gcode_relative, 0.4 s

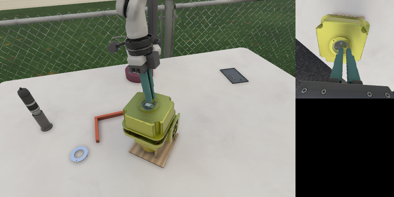R 497 -45 243, 13 11 -99, -76 65 -3, 7. Camera 866 -125 561, -74 15 -65, 22 97 -4

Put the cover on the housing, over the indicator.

G91 G1 X0.7 Y-0.3 Z-4.0 A0.0 B0.0 C0.0 S0.0
